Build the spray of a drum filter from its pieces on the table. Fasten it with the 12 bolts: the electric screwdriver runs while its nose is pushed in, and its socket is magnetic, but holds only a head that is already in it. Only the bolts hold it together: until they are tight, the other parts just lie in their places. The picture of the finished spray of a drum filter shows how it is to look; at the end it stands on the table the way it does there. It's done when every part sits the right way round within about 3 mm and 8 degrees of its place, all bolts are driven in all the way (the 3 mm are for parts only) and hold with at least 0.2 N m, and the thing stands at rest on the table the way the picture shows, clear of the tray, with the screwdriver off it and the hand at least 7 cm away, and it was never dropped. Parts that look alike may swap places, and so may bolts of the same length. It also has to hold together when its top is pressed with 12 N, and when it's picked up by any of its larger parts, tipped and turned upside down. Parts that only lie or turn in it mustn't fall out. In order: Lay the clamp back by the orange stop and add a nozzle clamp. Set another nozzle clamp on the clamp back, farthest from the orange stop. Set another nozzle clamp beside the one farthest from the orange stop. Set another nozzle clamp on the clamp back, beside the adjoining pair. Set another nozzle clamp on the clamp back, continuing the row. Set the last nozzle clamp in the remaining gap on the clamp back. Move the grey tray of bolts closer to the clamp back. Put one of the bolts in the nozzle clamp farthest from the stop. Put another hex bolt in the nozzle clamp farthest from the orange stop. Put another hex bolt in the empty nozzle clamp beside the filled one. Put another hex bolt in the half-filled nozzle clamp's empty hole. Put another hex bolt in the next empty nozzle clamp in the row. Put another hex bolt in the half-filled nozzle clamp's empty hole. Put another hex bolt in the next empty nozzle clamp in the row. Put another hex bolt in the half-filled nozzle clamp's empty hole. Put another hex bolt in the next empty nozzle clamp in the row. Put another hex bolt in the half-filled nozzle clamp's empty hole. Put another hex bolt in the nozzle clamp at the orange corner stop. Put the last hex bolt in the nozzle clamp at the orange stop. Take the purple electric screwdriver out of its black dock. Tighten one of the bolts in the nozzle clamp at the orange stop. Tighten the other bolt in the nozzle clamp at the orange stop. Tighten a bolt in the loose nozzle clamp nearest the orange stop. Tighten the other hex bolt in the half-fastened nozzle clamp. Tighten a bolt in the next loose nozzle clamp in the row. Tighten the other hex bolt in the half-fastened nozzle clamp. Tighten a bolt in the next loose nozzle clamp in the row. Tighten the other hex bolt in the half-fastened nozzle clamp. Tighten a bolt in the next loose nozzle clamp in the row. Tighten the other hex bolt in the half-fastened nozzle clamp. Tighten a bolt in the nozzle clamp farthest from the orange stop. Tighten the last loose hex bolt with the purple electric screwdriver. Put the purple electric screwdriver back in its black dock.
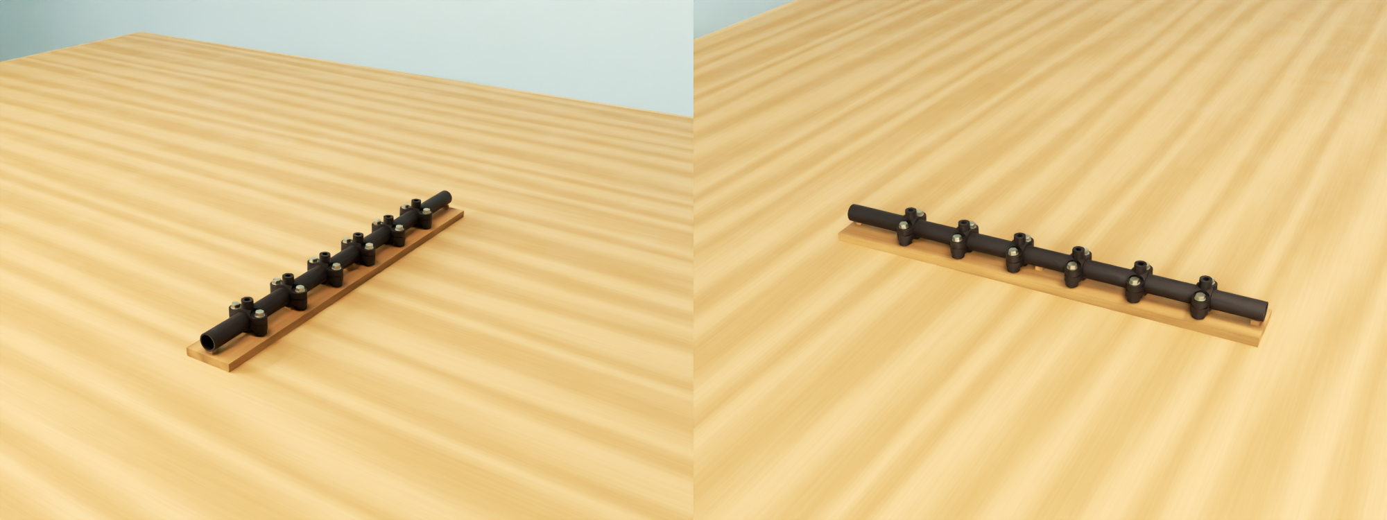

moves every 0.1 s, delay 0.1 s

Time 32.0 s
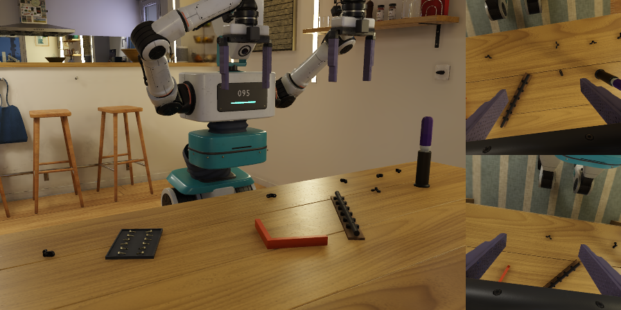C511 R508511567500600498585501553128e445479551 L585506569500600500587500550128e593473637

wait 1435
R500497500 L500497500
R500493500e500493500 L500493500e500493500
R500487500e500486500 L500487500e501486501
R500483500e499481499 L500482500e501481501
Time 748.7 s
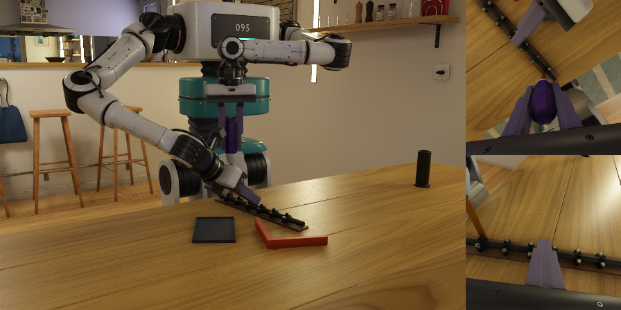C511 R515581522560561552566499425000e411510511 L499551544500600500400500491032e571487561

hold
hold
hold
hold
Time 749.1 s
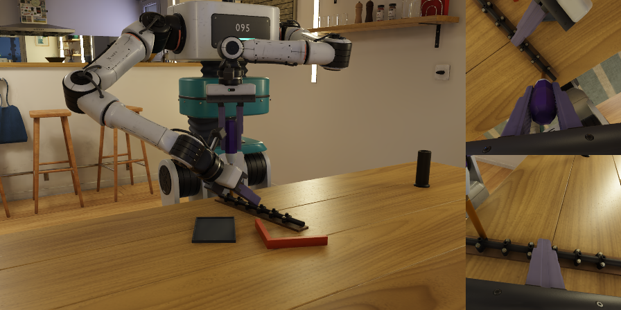C511 R515581522560561552566499425000e411510511 L499551544500600500400500491032e571487561

hold
hold
hold
hold
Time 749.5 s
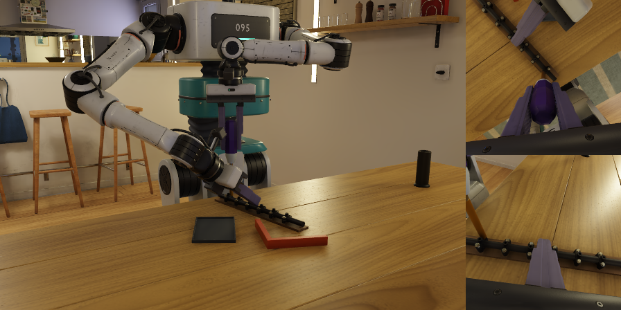C511 R515581522560561552566499425000e411510511 L499551544500600500400500491032e571487561

hold
hold
hold
hold
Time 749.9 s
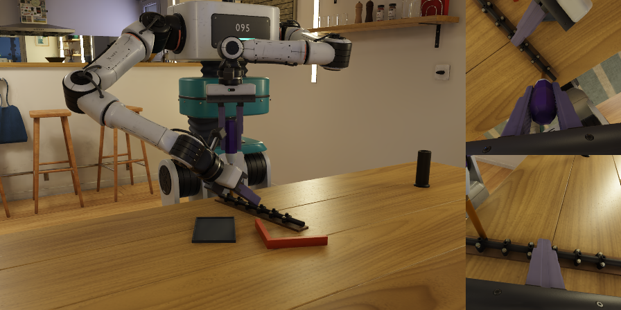C511 R515581522560561552566499425000e411510511 L499551544500600500400500491032e571487561

hold
hold
hold
hold
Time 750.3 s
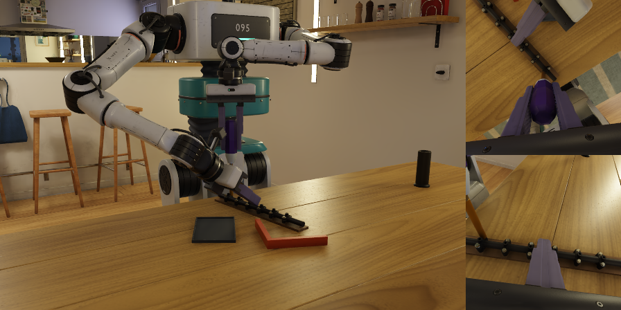C511 R515581522560561552566499425000e411510511 L499551544500600500400500491032e571487561

hold
hold
hold
hold
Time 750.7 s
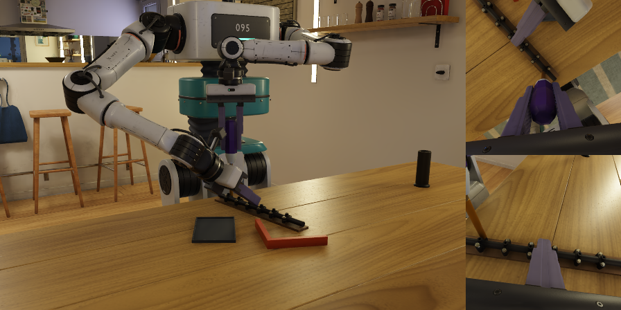C511 R515581522560561552566499425000e411510511 L499551544500600500400500491032e571487561

hold
hold
hold
hold
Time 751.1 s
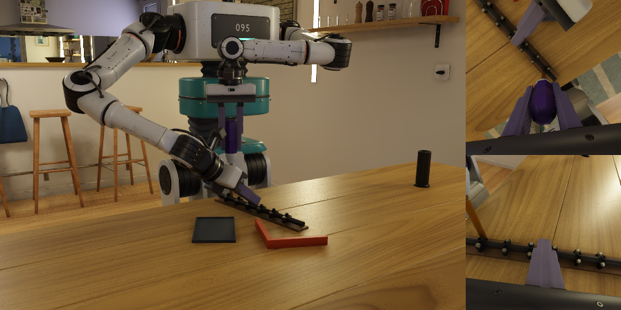C511 R515581522560561552566499425000e411510511 L499551544500600500400500491032e571487561

hold
hold
hold
hold
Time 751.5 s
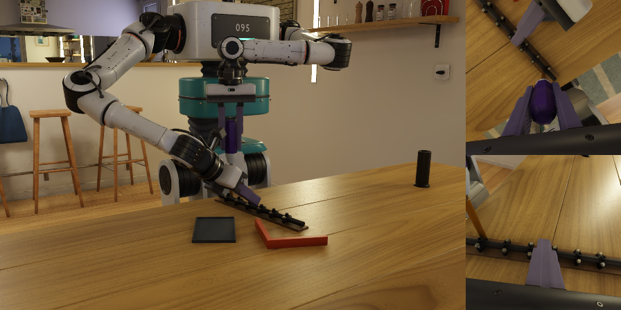C511 R515581522560561552566499425000e411510511 L499551544500600500400500491032e571487561

hold
hold
hold
hold
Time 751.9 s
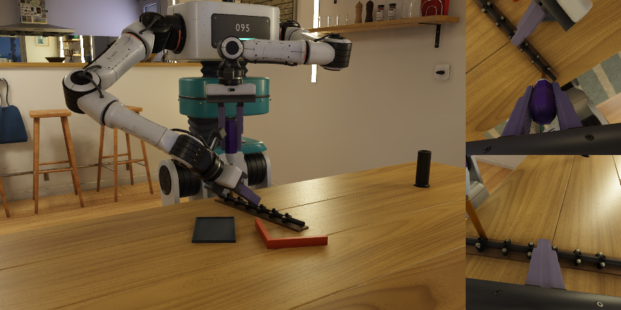C511 R515581522560561552566499425000e411510511 L499551544500600500400500491032e571487561

hold
hold
hold
hold
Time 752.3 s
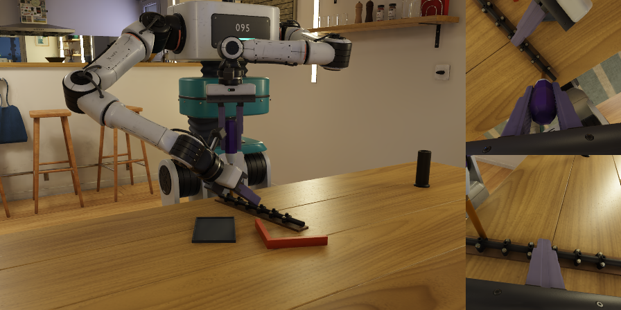C511 R515581522560561552566499425000e411510511 L499551544500600500400500491032e571487561

hold
hold
hold
hold
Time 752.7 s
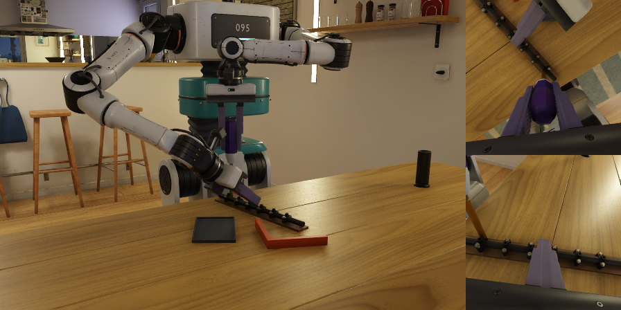C511 R515581522560561552566499425000e411510511 L499551544500600500400500491032e571487561

hold
hold
hold
hold
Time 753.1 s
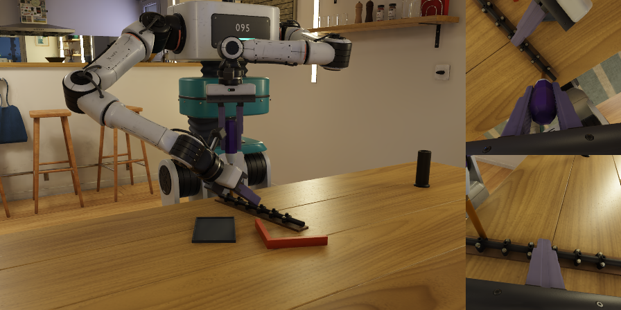C511 R515581522560561552566499425000e411510511 L499551544500600500400500491032e571487561

hold
hold
hold
hold
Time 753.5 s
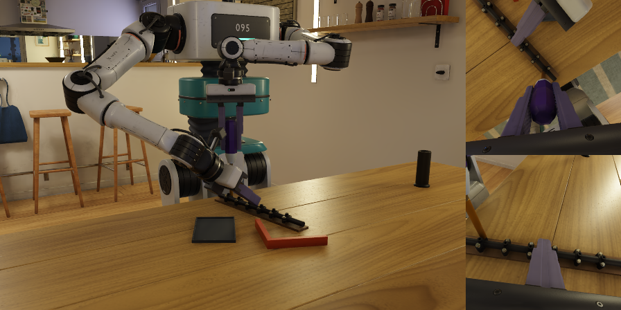C511 R515581522560561552566499425000e411510511 L499551544500600500400500491032e571487561

hold
hold
hold
hold
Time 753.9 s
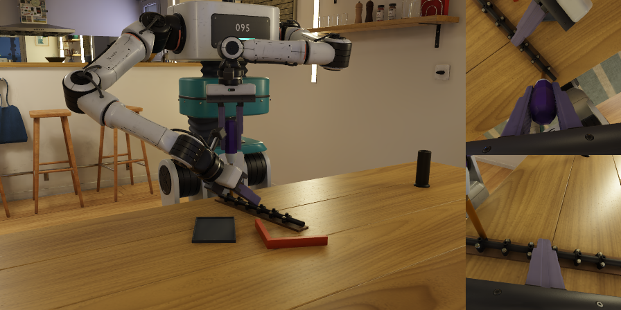C511 R515581522560561552566499425000e411510511 L499551544500600500400500491032e571487561

hold
hold
hold
L500501500
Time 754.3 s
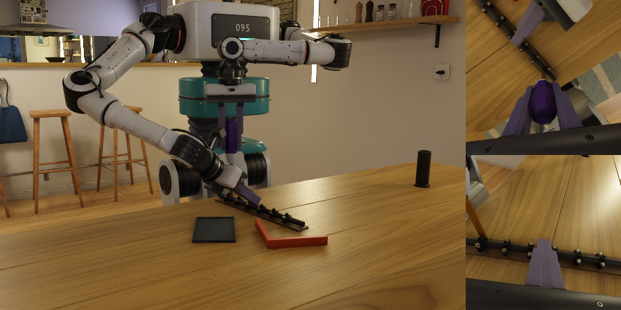C511 R515581522560561552566499425000e411510511 L499551544500600500400500491032e571487561

L500497500
L498492498
L495487497
L492488496
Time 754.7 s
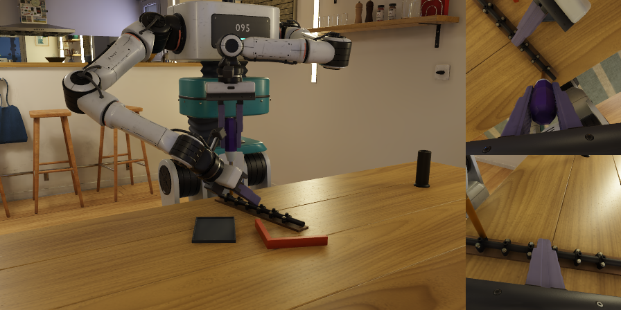C511 R515581522560561552566499425000e411510511 L498547543500600501400501491032e570485560

L492497495
L495501496
L497501499
L499500500
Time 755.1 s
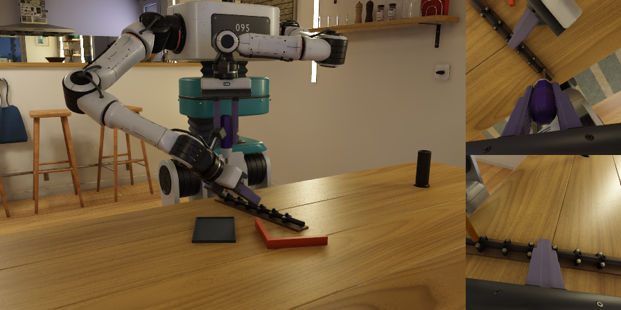C511 R515581522560561552566499425000e411510511 L496547542500600500400500491032e568485559

hold
hold
hold
hold
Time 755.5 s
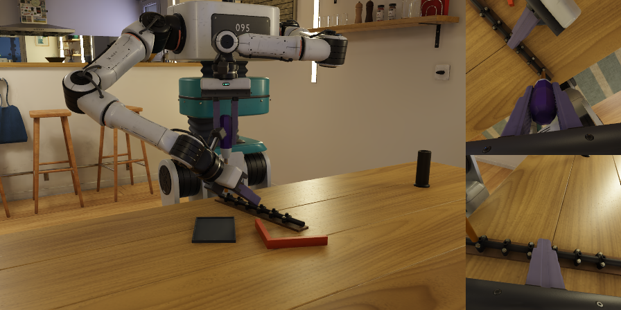C511 R515581522560561552566499425000e411510511 L496547542500600500400500491032e568485559

hold
hold
hold
hold
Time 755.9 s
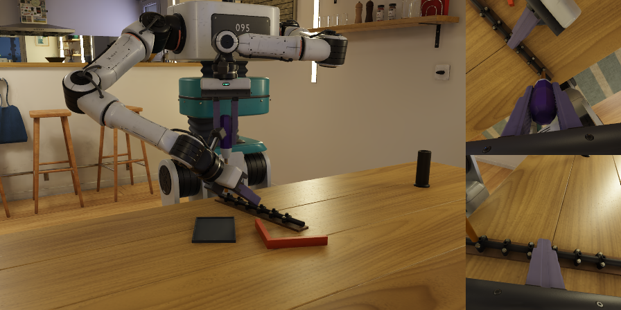C511 R515581522560561552566499425000e411510511 L496547542500600500400500491032e568485559

hold
hold
hold
hold
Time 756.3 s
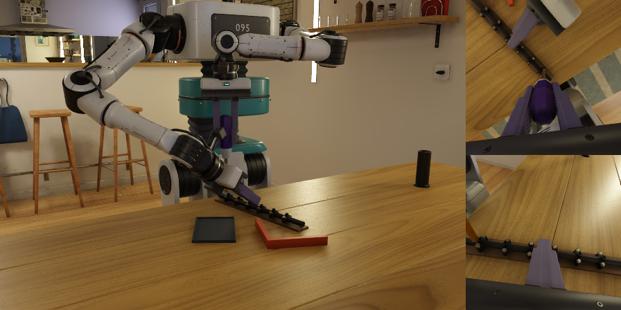C511 R515581522560561552566499425000e411510511 L496547542500600500400500491032e568485559

hold
hold
hold
hold
